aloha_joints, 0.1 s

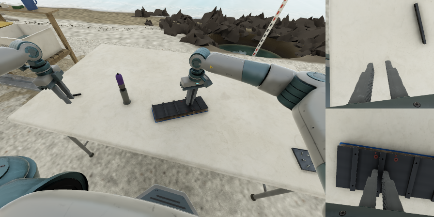R joints 84 15 -89 87 -96 89 -137, 631 -10 810, 0 0 -100, -48 88 0, 11. L joints 59 87 -60 97 93 -88 -62, 462 622 844, -1 -9 -100, 95 32 -4, 26. Torso joints 609. Base. Head 14 50. Camera 130 22 1329, 62 15 -77, 24 -97 0
[1.029, 1.517, -1.049, 1.691, 1.625, -1.542, -1.079, 0.20, 1.466, 0.267, -1.554, 1.514, -1.676, 1.548, -2.395, 0.08, 0.609, 0.000, 0.000, 0.000, 0.245, 0.873]

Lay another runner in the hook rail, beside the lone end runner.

[1.011, 1.517, -1.054, 1.617, 1.560, -1.526, -1.006, 0.20, 1.466, 0.267, -1.554, 1.514, -1.676, 1.548, -2.396, 0.00, 0.609, 0.000, 0.000, 0.000, 0.242, 0.874]
